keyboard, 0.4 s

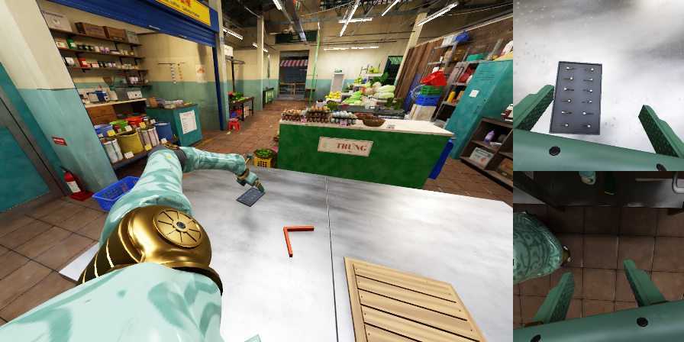R 445 457 -228, 1 98 21, 100 0 -5, 64. L -17 479 729, 36 81 46, 73 6 -68, 110. Base. Head 63 29. Camera 589, 0 48 88, 100 0 0

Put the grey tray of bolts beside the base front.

L> a16 f29 w37 i1 q7 l4
